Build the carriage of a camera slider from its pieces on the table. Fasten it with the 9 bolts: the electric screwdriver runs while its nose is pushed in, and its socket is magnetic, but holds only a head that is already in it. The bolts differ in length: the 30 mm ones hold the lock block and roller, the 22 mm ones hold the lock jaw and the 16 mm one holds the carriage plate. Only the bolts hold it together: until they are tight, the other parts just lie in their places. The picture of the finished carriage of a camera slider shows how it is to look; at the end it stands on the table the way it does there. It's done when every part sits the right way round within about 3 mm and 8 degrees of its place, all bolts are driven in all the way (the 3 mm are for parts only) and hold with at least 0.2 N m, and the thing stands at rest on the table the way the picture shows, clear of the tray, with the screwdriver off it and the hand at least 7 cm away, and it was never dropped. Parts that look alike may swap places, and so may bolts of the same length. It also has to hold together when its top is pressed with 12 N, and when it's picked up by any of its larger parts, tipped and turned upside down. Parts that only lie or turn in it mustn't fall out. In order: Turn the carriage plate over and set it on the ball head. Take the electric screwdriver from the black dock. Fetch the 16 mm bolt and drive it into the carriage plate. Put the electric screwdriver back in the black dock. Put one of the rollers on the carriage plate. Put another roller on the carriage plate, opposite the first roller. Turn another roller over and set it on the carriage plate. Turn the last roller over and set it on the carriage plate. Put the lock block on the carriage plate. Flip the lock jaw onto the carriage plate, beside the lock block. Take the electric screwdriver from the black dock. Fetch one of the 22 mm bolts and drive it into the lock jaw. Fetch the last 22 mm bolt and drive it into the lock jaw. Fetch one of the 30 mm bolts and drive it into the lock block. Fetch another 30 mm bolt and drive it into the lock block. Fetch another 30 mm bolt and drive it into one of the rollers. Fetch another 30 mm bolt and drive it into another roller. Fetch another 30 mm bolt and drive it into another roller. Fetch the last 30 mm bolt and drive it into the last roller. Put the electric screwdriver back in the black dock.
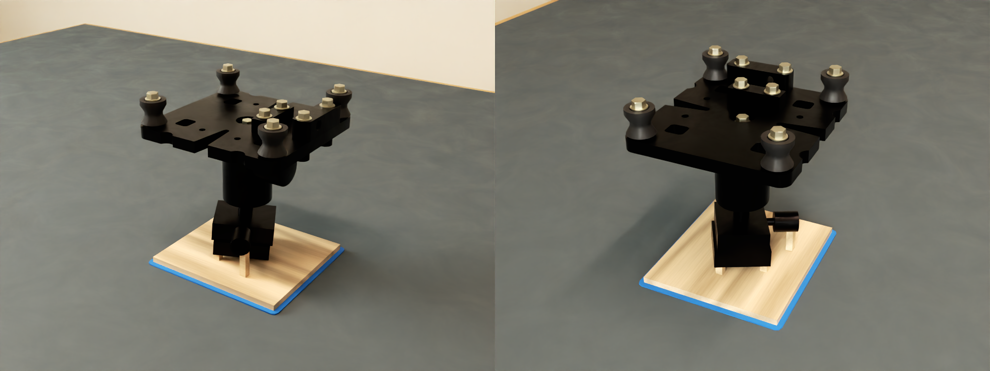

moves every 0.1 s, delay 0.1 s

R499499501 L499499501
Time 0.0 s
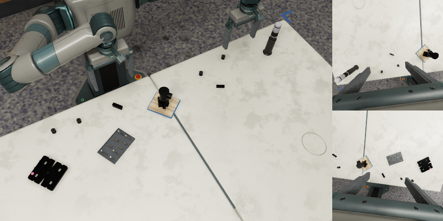C558 R453753440500600500412500452128e377719423 L577767504499600500412500453128e567692589

hold
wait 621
B494501504
B481503511
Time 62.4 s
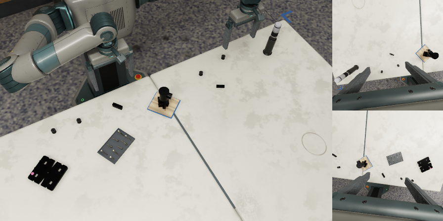C558 R453753440500600500412500452128e378719423 L577767504499600500412500453128e566692590

B465505521
L497496506 B452507528
R497496506 B445507533
B446507532
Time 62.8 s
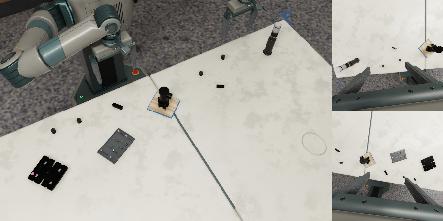C558 R455753457500600500415500447128e381719437 L575767528499600500415500447128e558692618

B454506528
B468505520
B485502510
hold
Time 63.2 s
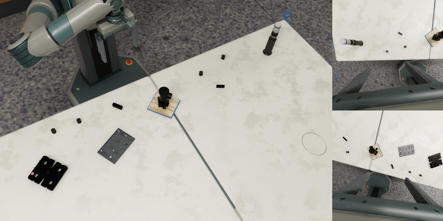C558 R456752476500600500420500441128e384720448 L571766556500600499419499441128e550692638

hold
R499500500
hold
hold
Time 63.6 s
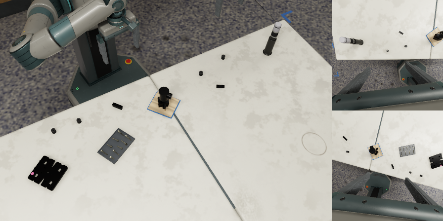C558 R457753474500600500419500441128e384719448 L571767554499600500419500441128e550692638

hold
hold
hold
hold
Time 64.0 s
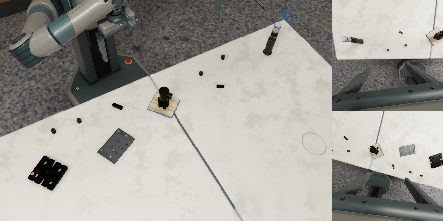C558 R457753475500600500420500441128e384719448 L571767555499600500419500441128e550692638

hold
hold
hold
hold
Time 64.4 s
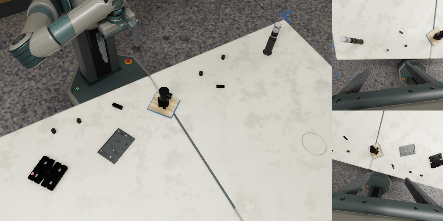C558 R457753475500600500420500441128e384719448 L571767555499600500419500441128e549692638

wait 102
R498500499
R494504495500502500500e491498500
R487509488500504500500e479495500
R477517478500508500500e461491501
R469525468500511499500e450492501
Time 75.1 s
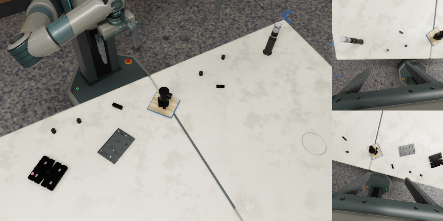C558 R454756472499600500417499444128e378718448 L571767555499600500419499441128e550692638

R463531461500514499500e447502499
R461535459500515499500
R460535459500515500500
R460535459500515500500
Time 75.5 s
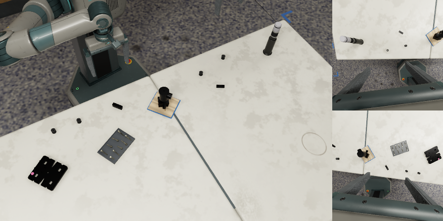C558 R443766460500600500410500457128e360721447 L571767555499600500419500441128e550692638

R459533459500515500500e457526499
R459533460500515500500
R460533459499515500500
R462533459499515500500
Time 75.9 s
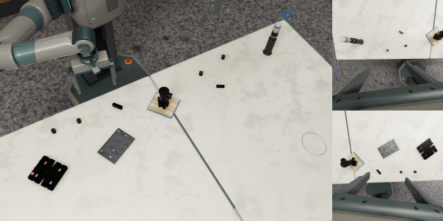C558 R429777445500600501404501474128e345730447 L571767555499600500419500441128e549693638

R462534459499514501500
R461533460499514501500e469521505
R461533460499515500500
R461533460499515500500
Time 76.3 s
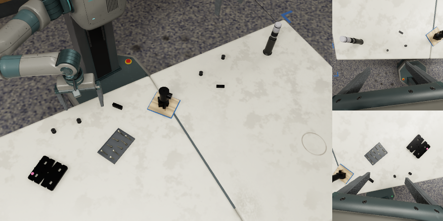C558 R417789431500600500400500490128e334738448 L571767555499600500419500441128e550692638

R462534459500515500500
R462534459500515500500
R462533459499515500500
R462533459499515500500e485513506
